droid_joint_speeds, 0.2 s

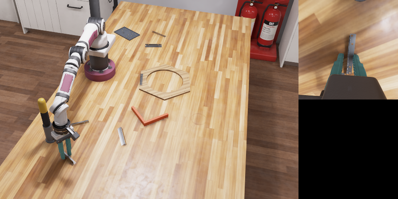R joints 83 80 28 -23 79 106, 73 -596 19, 0 -10 -99, 51 85 -9, 20. Camera 603 -1361 1107, -17 73 -66, 97 25 2

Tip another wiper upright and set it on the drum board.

[0.00, 0.02, -0.03, -0.01, 0.02, -0.01, 0.75]
